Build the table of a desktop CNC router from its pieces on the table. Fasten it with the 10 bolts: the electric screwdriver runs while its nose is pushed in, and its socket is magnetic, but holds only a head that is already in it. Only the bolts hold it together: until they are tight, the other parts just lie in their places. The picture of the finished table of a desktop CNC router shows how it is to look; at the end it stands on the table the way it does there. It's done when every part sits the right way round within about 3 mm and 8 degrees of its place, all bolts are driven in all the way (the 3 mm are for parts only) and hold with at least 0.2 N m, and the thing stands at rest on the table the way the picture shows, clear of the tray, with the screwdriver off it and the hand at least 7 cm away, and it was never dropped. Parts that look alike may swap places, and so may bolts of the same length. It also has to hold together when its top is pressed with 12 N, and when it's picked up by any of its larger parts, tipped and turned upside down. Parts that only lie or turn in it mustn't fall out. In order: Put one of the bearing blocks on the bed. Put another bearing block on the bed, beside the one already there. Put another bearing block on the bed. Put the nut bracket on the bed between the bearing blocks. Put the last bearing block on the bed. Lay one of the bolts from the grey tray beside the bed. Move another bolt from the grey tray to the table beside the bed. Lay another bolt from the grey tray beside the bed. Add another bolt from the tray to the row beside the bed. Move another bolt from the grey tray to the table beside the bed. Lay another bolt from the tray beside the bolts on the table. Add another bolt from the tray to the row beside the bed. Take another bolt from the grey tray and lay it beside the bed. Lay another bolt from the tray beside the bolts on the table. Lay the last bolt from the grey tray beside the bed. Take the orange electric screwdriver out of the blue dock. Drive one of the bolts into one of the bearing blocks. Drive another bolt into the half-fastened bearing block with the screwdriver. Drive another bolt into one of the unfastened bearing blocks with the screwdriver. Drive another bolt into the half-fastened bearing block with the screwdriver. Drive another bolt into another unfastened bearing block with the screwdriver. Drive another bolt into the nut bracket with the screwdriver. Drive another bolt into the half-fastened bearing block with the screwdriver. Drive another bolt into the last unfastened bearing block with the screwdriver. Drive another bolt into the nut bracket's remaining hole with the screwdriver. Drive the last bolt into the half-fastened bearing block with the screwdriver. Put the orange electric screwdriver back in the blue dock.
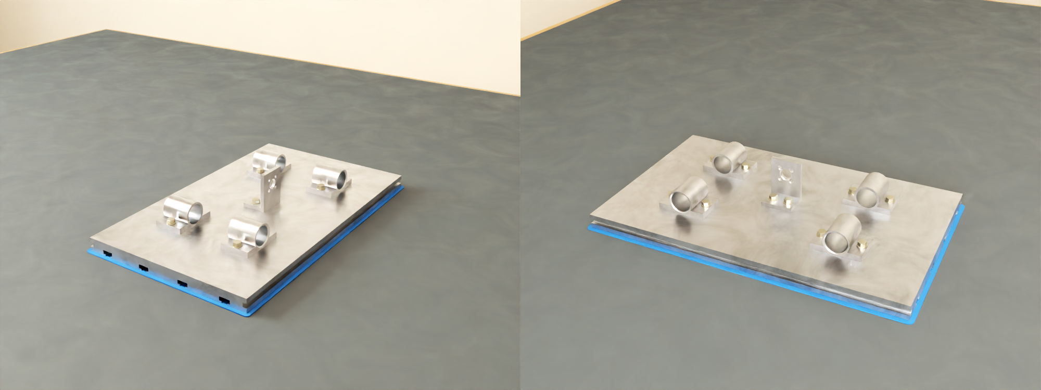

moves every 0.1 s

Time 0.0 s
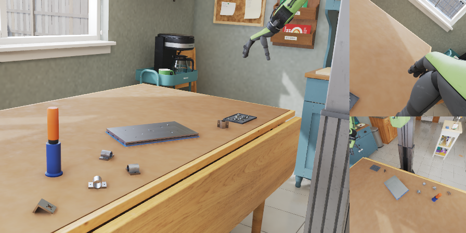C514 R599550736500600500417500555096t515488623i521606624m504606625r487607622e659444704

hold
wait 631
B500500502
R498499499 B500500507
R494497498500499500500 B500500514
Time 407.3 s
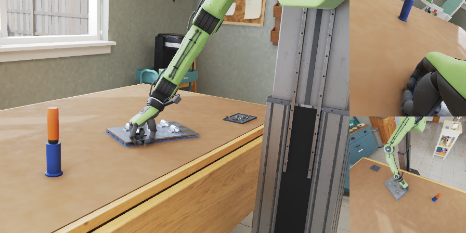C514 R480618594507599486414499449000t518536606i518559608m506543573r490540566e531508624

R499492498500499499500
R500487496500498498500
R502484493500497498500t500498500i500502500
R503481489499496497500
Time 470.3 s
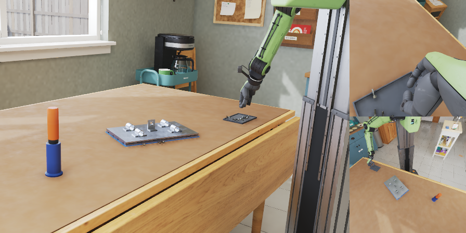C514 R583607707480595477501523597001t517536606i518559608m507543574r490540566e613489671

R509501502
hold
hold
hold
hold
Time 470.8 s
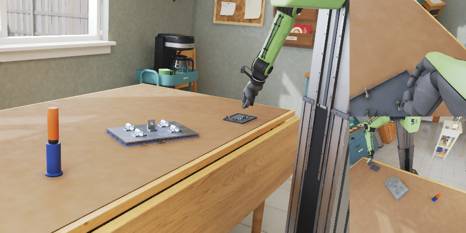C514 R585607708481595477502524597001t517536606i518559608m507543574r490540566e613490670

Ri500499501
Rt500503496i500496506
Rt501506490i498496514
Rt503508480i499492515
Rt503506482i499491509
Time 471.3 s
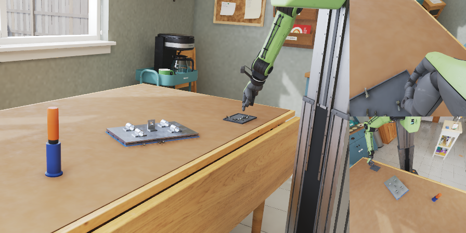C514 R585607708481595477502524597000t519542596i517556623m507543574r490540566e613490670

Rt502503487i501493502
Rt501501493i501495499
Rt501500496
hold
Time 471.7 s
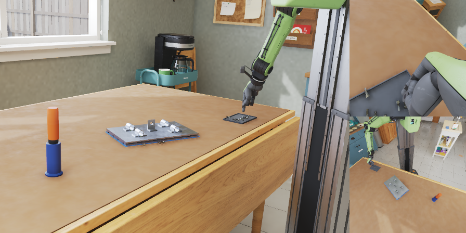C514 R585607708481595477502524597000t521543582i518546624m507543574r490540566e613489670

Rt500501498
Rt500501498
R500501500
R500505500
R500508500501501501500
R500510500
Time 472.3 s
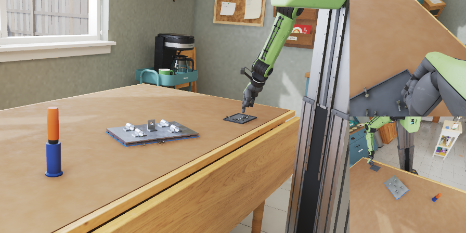C514 R585609708480595478502523597000t521543581i518546624m507543574r490540566e614492669

R500509499
R500507499
R500506500
R500505500500500500500
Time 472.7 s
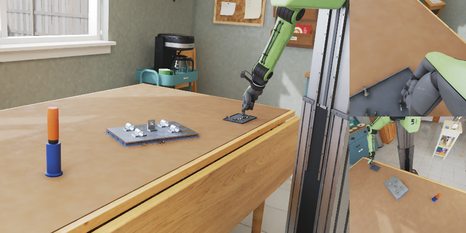C514 R585612708479595478502523597000t521544581i518546624m507543574r490540566e613496667

R500504499
R500502494
R500500490499500499500
R498500489
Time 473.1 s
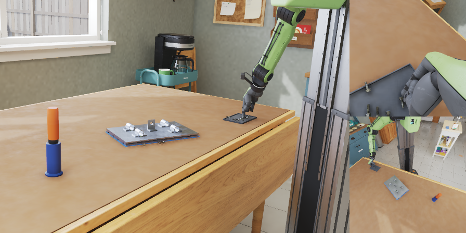C514 R586614706479595478502523597000t521544581i518546624m507543574r490540566e614497666

R496499491
R497497496
R498493501
R500489503
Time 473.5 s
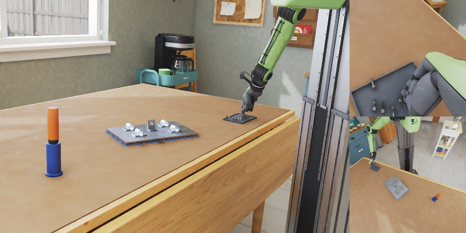C514 R584612704480595478503523597000t521544581i518546624m507543574r490540566e614495667

R500488501499500499500
hold
R500498500500500500500
hold
